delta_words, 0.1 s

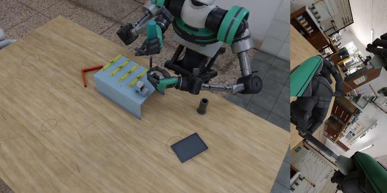R -33 619 709, -86 9 -50, 51 12 -85, 0, tips 15 54 119, 23 43 123, 4 35 117, -9 39 71, -22 37 69. L 13 743 746, -71 -22 67, 68 0 73, 0, tips 18 -39 106, 19 -51 108, 7 -44 67, -10 -41 60, -21 -41 54. Base. Camera 1013, -1 78 62, 100 1 0

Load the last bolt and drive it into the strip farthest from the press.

R left 1 down 3 ccw 1t511521487i492480487m499497497r500501494l501502491 L right 0 open 1t500498499i501503498m500500500r500500500l500500500
